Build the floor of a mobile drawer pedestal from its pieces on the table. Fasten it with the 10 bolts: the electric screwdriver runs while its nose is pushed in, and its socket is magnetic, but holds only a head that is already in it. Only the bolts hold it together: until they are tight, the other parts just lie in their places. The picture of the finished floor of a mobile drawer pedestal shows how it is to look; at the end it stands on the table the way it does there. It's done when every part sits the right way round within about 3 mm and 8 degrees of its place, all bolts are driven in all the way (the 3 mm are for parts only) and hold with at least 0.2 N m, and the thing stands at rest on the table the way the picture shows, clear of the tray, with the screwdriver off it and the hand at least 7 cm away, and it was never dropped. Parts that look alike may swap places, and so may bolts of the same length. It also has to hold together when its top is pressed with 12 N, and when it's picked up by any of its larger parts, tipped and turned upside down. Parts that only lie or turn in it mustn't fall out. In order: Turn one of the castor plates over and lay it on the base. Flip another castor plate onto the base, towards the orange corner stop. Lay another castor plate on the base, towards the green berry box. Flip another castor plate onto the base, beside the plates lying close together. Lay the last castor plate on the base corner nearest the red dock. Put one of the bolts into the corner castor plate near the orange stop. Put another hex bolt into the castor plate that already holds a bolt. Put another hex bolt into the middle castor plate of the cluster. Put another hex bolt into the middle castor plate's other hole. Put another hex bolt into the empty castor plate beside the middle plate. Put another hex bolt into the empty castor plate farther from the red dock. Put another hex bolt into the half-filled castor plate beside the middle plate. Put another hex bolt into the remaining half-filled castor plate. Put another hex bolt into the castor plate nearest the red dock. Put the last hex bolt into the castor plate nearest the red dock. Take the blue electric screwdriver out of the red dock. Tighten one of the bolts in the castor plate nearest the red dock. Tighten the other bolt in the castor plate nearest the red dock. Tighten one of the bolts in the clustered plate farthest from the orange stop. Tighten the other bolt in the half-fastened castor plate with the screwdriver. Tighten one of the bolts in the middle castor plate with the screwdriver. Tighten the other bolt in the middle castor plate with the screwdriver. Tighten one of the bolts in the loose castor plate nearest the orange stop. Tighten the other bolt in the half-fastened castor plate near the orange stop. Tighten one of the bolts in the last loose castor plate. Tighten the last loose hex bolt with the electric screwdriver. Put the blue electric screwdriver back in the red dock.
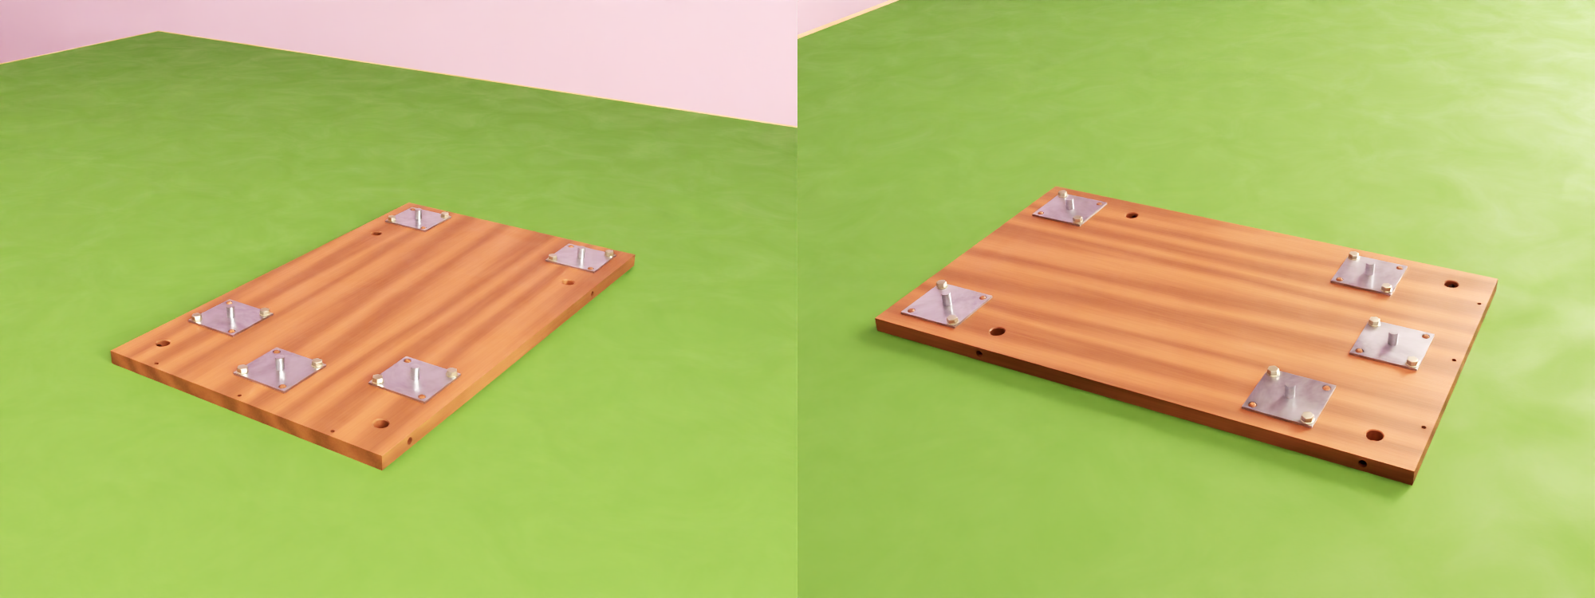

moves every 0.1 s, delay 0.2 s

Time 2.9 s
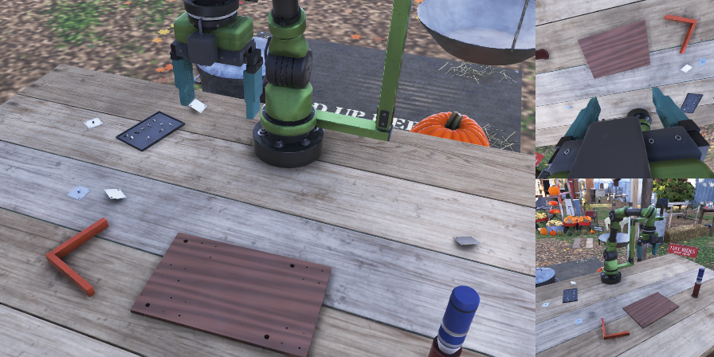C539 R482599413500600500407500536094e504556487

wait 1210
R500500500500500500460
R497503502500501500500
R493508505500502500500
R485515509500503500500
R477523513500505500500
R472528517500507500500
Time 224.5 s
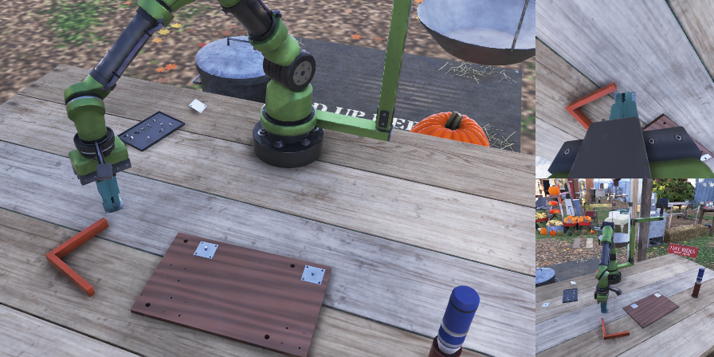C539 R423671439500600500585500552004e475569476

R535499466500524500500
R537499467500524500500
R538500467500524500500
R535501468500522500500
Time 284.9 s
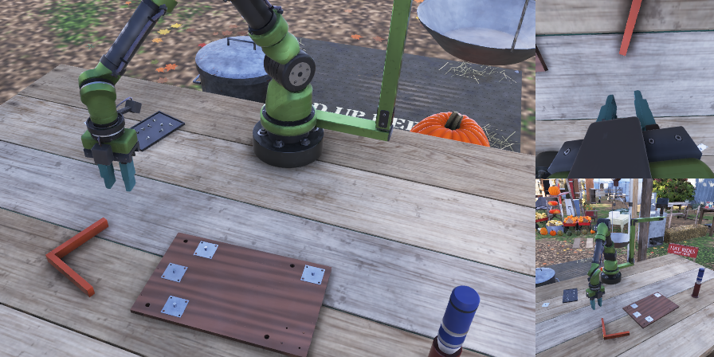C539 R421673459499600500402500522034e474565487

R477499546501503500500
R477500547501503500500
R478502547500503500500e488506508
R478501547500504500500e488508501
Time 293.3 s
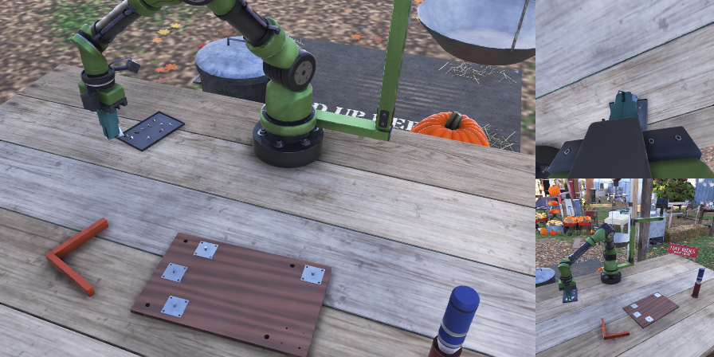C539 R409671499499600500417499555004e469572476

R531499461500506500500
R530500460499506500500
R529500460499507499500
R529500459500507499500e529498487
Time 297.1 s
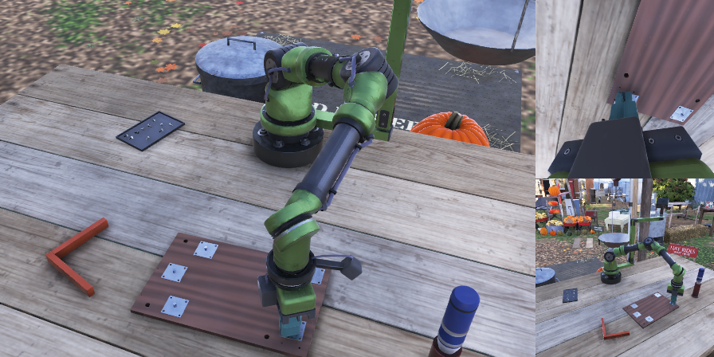C539 R507677372500600500477500597004e541602441

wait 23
R500501500
R500504500500501500500
R500507499500502500500
R500508499500502500500
R501507499500502500500
R501506499
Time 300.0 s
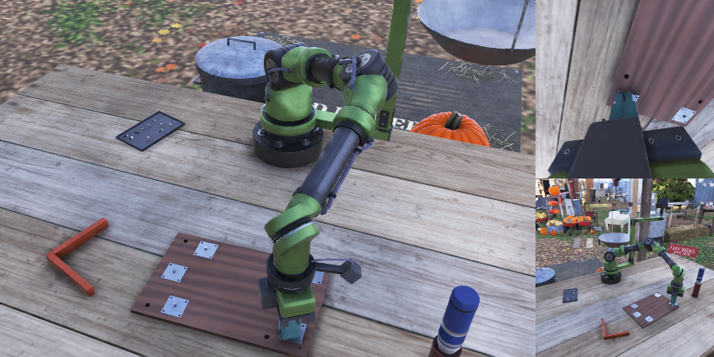C539 R507679372500600500479500598004e541603440

R500505499
R499505500
R500504500
hold
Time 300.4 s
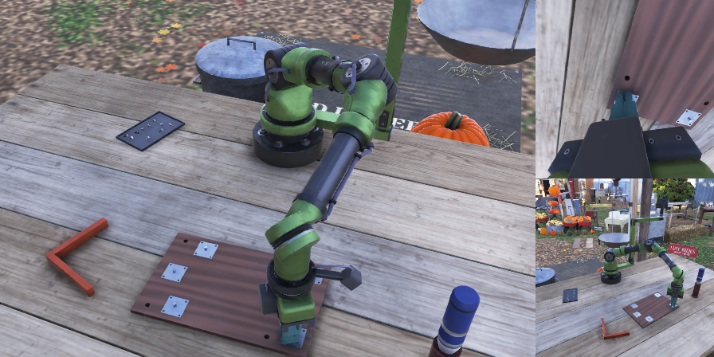C539 R507682372500600500480500598004e541605440

R500501501500500500515
R500501501500500500514
hold
hold
hold
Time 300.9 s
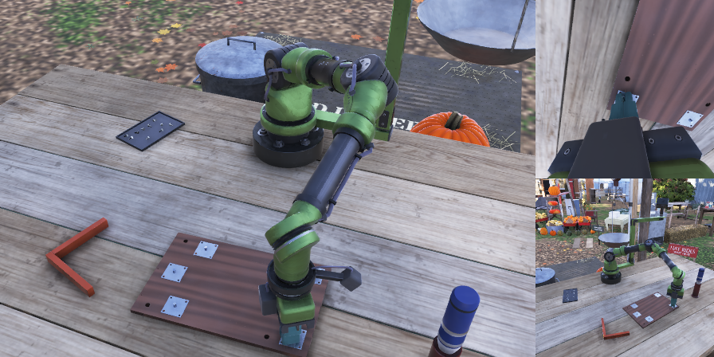C539 R507682372500600499480501598005e541605440

hold
hold
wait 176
R500498500
R500493500
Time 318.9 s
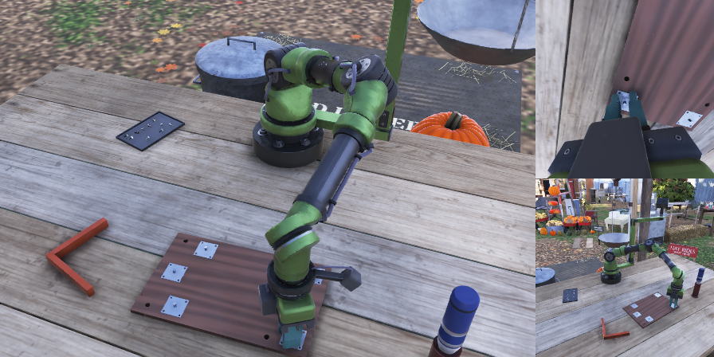C539 R507682372500600499480500598018e541605440

R497487505500503500495
R490484517500509501500
R482486529500515501500
R475492538500520501505e512485514
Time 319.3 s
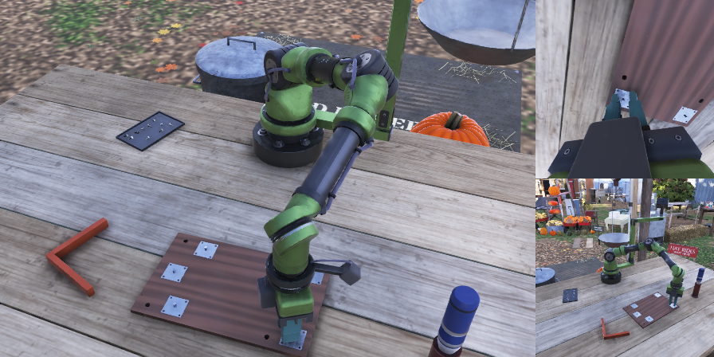C539 R506679374500600499483500599018e541603440

R472497543501522502500
R475499545501523502500e506483514
R476501545501524502500e497474515
R475502545501524502500e489471514
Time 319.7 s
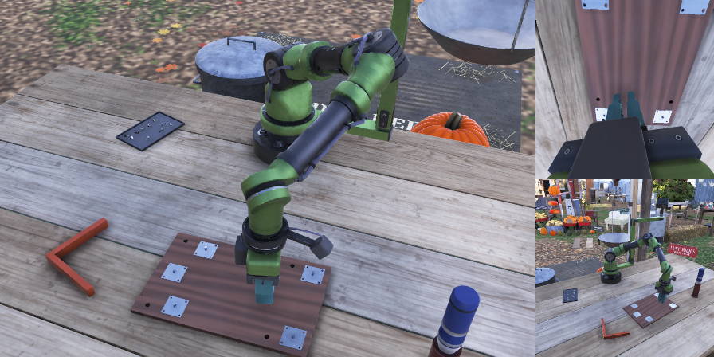C539 R496676390497600500512501599013e545596446

R474502545502524502500e484471513
R474502546502524502500e481473513
R475502546502524502500
R476501546501523502500
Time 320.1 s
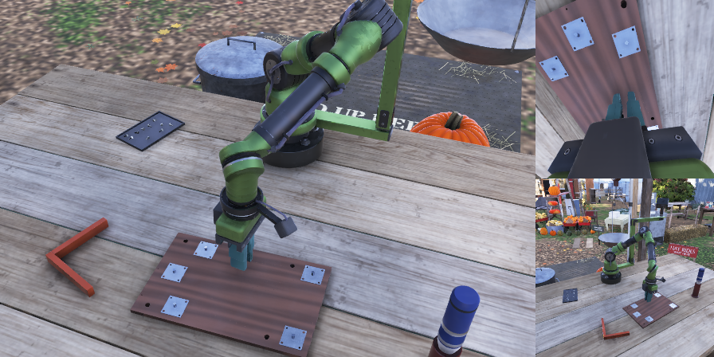C539 R485676409495600502546500589013e542585452

R476499546501523502500
R475499546502524501500
R474500547502524501500
R475500549502524501500
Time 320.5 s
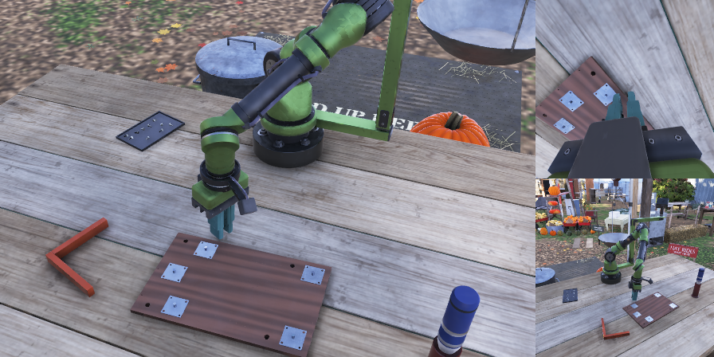C539 R475677429494600505574501567013e538579456

R475499549502524501500
R474498548503524501500
R475498547503524501500
R476498546502524501500
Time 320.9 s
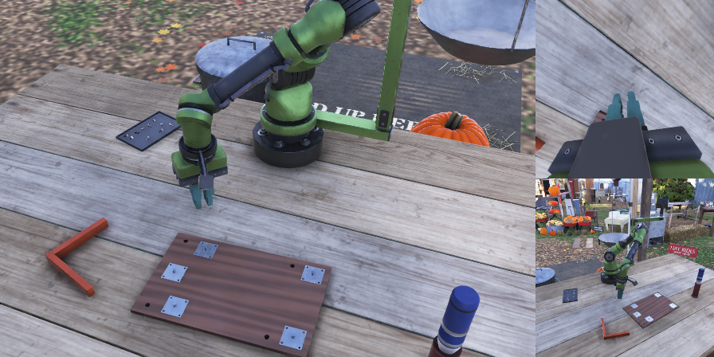C539 R464676450496599509593500537013e533578454

R476498545502524500500
R475499544502524500500
R475500543503524500500
R475501544503524500500
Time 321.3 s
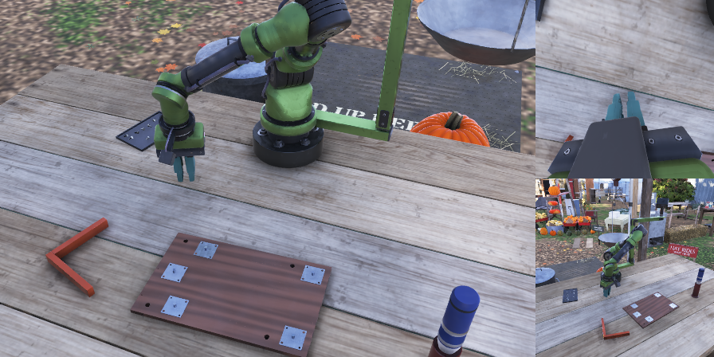C539 R453676469500599513600500502013e521578450

R476501544502524500500
R477501542502524500500
R477501541502524500500
R475500540502523499500
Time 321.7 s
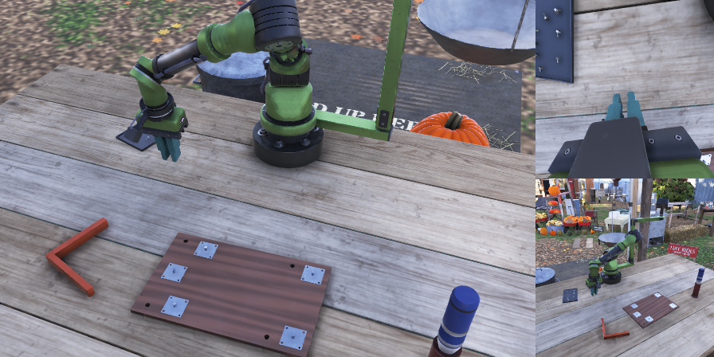C539 R443676488506599515594500467013e503582447

R473499541502523499500
R473497542502523499500
R477499539502521500500
R484506529501515500500
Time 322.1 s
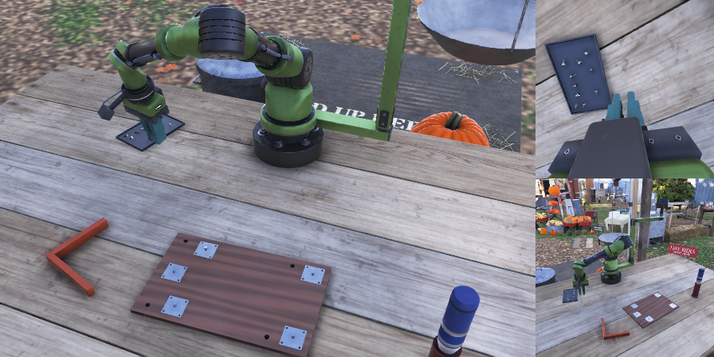C539 R432676506513598515577499436013e481587449

R491512518501509500500
R496512509501504500500
R499509503
hold
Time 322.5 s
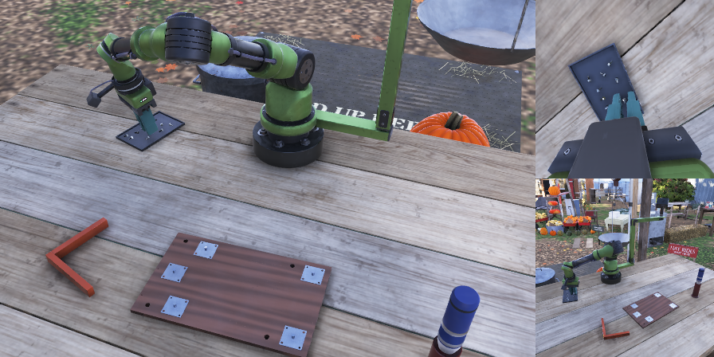C539 R426679517516598513563500422013e466593455

hold
hold
hold
hold
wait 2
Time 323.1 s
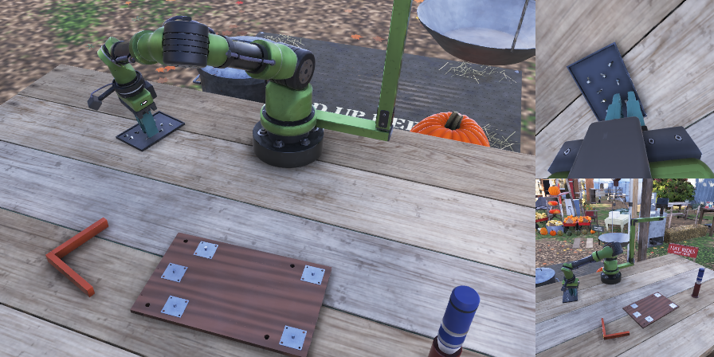C539 R426680517516598514563500422013e465594455

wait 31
R500502500
R500505500
R501506500
R501505500
R501505500
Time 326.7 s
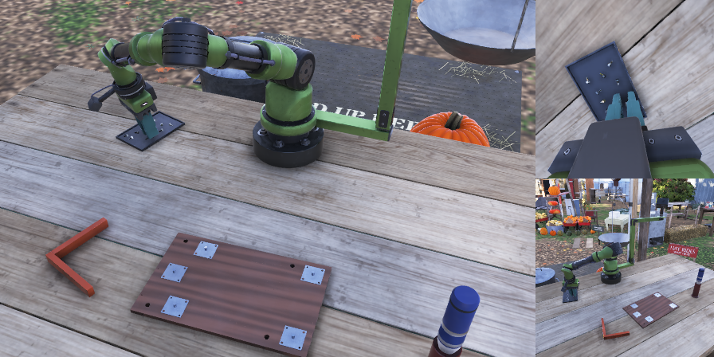C539 R426682517516598514563500422013e465595455

R500504501
R500503501
hold
R500501500500500500495
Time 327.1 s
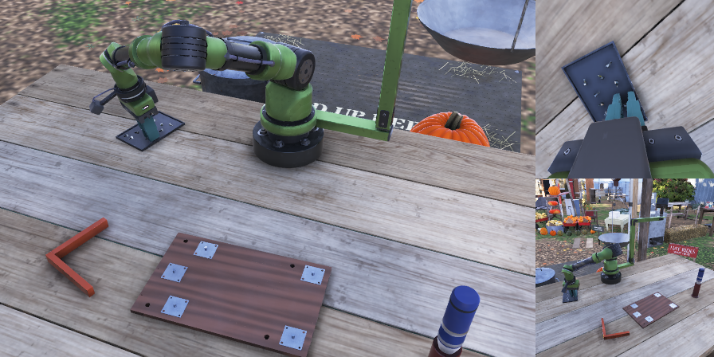C539 R426683517516598513563500422013e464596455

hold
hold
hold
R500501500500500500497
hold
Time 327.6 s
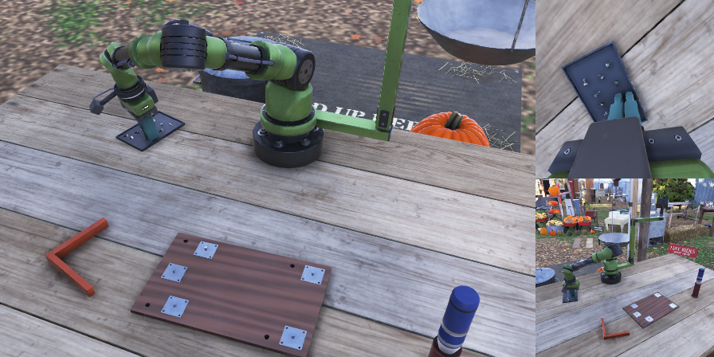C539 R426683517516598513563500422007e464596455

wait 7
R500501500500500500504
hold
hold
hold
hold
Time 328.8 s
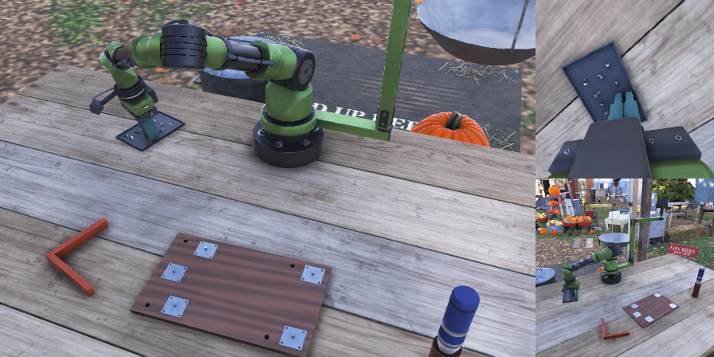C539 R426683517516598513563500422007e464596455

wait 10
R500501500500500500503
R500501500500500500503
R500501500500500500503
R500501500500500500495
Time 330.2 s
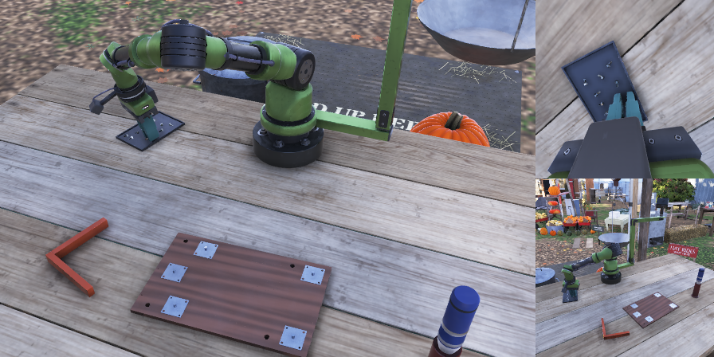C539 R426683517516598513563500422010e464596455

hold
hold
hold
hold
R500501500500500500497
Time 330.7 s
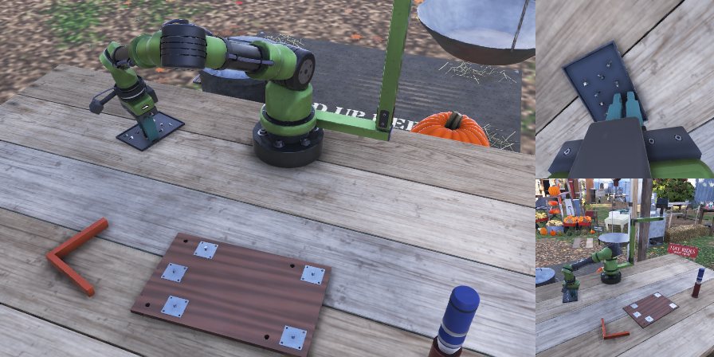C539 R426683517516598513563500422007e464596456

hold
hold
hold
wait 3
R500501500501500500504
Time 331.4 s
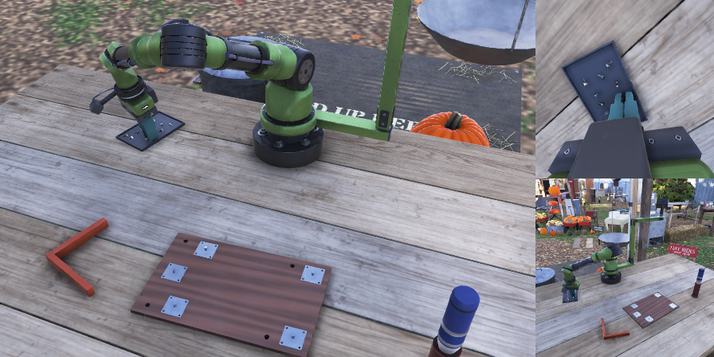C539 R426683517516598513563500422006e464596456

hold
hold
hold
hold
hold
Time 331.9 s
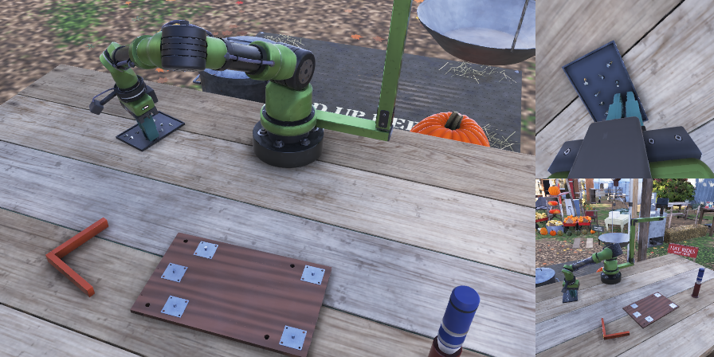C539 R426683517516598514563501422010e464596455

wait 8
R500501500499500500503
R500501500499500500503
R500501500500500500497
hold
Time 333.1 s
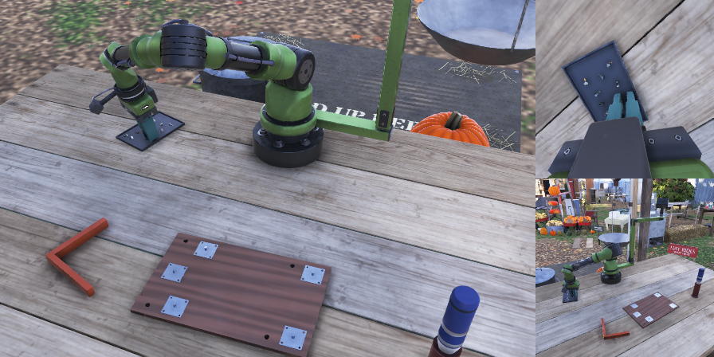C539 R426683517516598513563500422010e464596455

hold
hold
R500501500
hold
